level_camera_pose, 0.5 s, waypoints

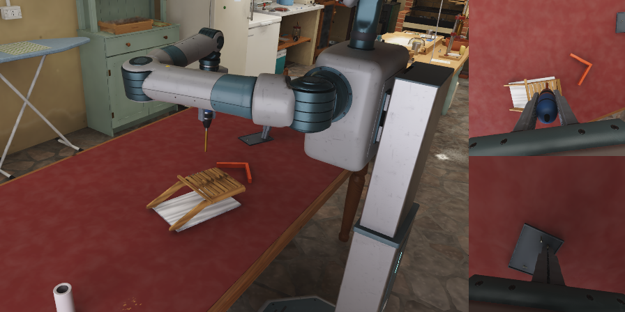R 199 816 1799, -19 95 -26, 80 -1 -60, 2. L -61 536 1326, -1 100 1, 77 0 64, 36. Camera 1594, 3 46 89, 100 -6 0
R550704700481595474580499440002 L485634582499600501577500564036

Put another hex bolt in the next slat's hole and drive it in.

R547694693493597478595500470000 L485634582499600501577500564000
